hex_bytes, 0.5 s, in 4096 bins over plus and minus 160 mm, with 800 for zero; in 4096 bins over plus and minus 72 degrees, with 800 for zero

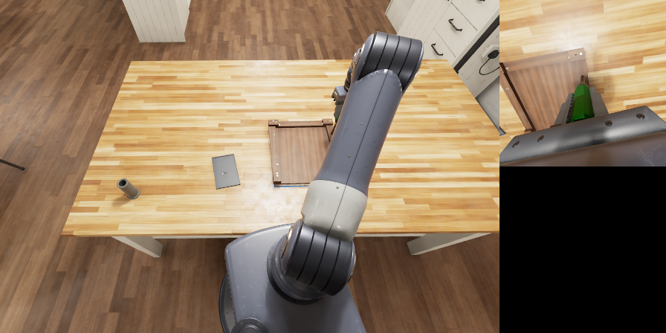R 355 665 636, 0 100 -1, 99 0 15, 30. Base. Camera 1580, 0 86 51, 100 0 0

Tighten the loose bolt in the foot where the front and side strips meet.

83D72B689800800800FF9800800800
